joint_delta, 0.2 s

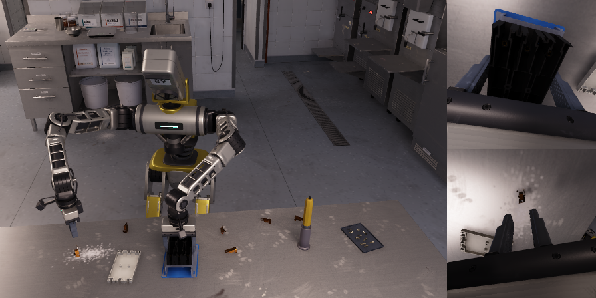R joints 109 36 -126 73 -67 72 83, 545 -269 875, 0 0 -100, -82 -57 -1, 26. L joints 103 13 -127 63 -61 68 46, 557 116 839, 0 0 -100, 11 -99 0, 83. Torso joints 338. Base. Camera 1653 369 1864, -87 -8 -49, -9 100 0

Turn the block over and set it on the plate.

R500500500501500500500500 L503501501500501503499490 B500500500
